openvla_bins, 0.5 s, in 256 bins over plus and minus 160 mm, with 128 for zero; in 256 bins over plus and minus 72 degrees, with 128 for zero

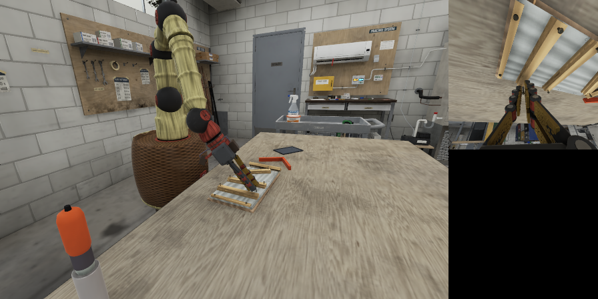R 91 121 688, 61 77 18, 9 -29 95, 6. Base. Camera 1141, -3 -95 -29

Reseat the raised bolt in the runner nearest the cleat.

128 128 128 128 128 128 11 128 128 128
